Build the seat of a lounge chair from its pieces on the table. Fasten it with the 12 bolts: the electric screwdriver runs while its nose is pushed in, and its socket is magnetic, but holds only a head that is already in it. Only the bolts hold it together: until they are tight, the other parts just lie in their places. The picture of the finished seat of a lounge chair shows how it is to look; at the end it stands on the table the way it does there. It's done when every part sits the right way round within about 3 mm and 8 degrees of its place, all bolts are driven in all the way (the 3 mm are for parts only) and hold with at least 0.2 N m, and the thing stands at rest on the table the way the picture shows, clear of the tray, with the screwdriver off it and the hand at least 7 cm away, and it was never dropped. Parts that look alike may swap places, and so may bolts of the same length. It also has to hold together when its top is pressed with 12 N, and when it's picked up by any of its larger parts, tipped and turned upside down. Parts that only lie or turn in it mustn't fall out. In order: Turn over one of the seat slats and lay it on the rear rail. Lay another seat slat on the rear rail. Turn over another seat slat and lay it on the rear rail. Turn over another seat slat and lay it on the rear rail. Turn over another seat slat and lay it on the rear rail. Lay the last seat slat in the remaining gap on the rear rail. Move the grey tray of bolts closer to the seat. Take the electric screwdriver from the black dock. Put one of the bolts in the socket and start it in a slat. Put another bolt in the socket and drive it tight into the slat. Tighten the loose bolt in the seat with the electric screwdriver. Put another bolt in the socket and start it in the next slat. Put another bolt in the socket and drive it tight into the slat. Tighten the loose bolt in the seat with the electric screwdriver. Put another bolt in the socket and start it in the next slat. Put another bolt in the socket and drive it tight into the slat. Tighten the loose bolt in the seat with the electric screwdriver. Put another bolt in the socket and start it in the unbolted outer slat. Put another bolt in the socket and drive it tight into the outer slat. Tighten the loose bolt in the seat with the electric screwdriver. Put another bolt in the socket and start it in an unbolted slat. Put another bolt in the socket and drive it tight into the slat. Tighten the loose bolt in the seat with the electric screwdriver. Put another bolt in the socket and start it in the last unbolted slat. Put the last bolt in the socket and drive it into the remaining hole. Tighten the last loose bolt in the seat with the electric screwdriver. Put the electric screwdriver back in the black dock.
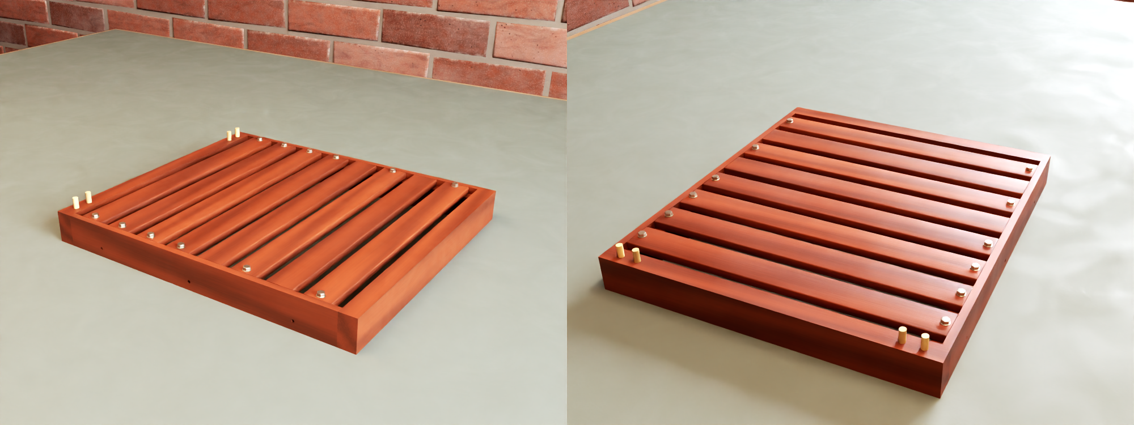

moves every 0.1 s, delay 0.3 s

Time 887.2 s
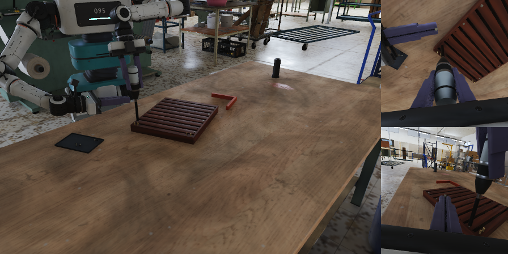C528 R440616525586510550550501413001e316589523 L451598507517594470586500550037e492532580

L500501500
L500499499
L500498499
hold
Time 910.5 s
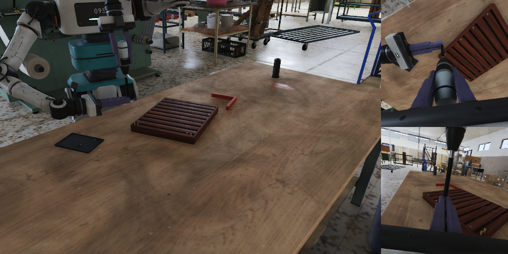C528 R440616525586506550550500413001e317591525 L440578523518594470587500550037e492520583

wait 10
R500499500500500499520
hold
hold
hold
hold
hold
R498502500 L500497499
R496501499 L500495499
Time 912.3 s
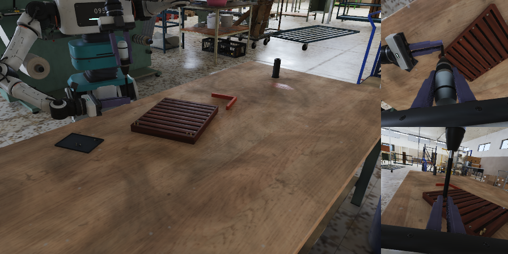C528 R440616525587505550550500413021e317591525 L440579523517594471587499550037e492521583

R494501496501501502500 L501493500
R492501494503501505500 L503493500
R490502492506501509489 L508495499
R489502489510502513500 L515499498
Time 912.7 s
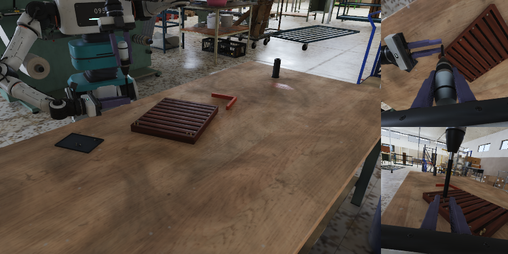C528 R439616525587505550550500413021e317591525 L440578523517594471587499550037e492520583

R490503487513503519500 L522506498
R493504487517505524500 L527514498
R495505487519507527500 L527519497
R496506487519509528500 L523521497
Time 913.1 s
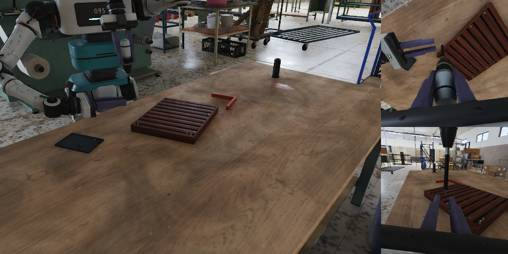C528 R435617521587512549547514413021e313587523 L444577523517594471587499550037e494520585

R496505488519511528500 L517520498
R495505487518512527500 L510516500
R495505487518514527500 L505512500
R495506486517516527500e508469486 L501507500
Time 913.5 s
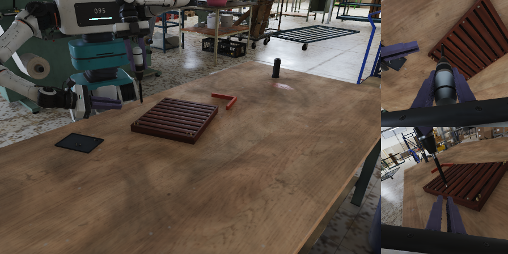C528 R433619516583532546525552418010e312576516 L455585521517594471587500550037e501526590

R494505487516518527500 L500503500
R494504487515519526500
R495505487514520526500
R495505486514522525500
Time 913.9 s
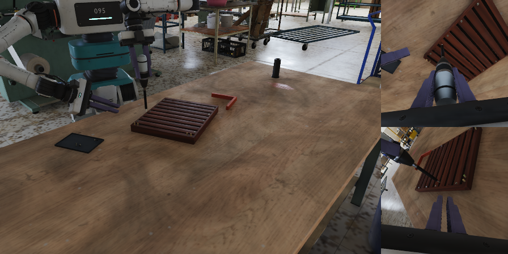C528 R430621510574553541483574435010e314563510 L458591521518594471587499550037e503529591

R495504487512524524500
R494504487511525524500
R494503486510526523500
R494503486508527522500
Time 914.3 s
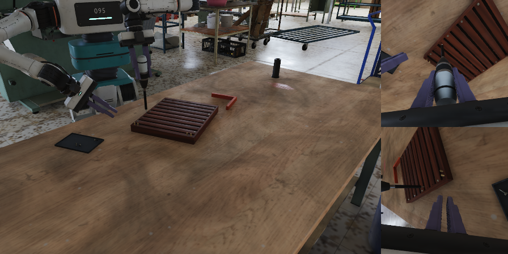C528 R428623504561572534439570463010e320551505 L458592521518594471587499550037e502529591

R494503487506528521500
R494503486505529521500
R493503485504530520500e529476500
R493503486502530519500
